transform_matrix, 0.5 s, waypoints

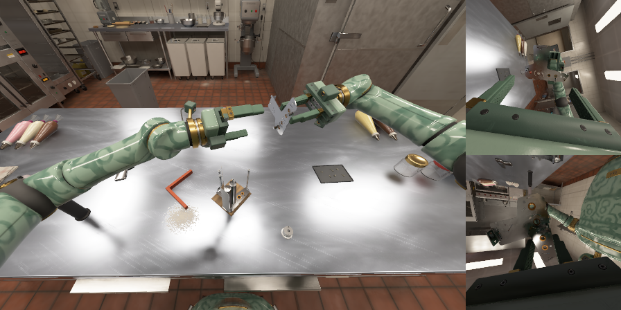R 516 -148 366, -35 93 -9, -88 -36 -30, 37. L 494 -43 348, 35 -93 -5, -42 -21 88, 110. Base. Head 0 46. Camera 161 0 579, 69 0 -72, 0 -100 0
right matrix: 0.314 -0.884 -0.346 0.516 0.021 -0.358 0.933 -0.148 -0.949 -0.301 -0.094 0.366; gripper: 0.037
left matrix: 0.834 -0.423 0.354 0.494 0.291 -0.209 -0.934 -0.043 0.469 0.882 -0.052 0.348; gripper: 0.110
base: 0.000 0.000 0.000
head: 0.000 0.807

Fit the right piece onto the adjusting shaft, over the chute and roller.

right matrix: 0.221 -0.909 -0.352 0.513 0.080 -0.343 0.936 -0.142 -0.972 -0.235 -0.003 0.380; gripper: 0.000
left matrix: 0.816 -0.462 0.348 0.491 0.300 -0.175 -0.938 -0.061 0.494 0.869 -0.004 0.349
head: -0.002 0.808
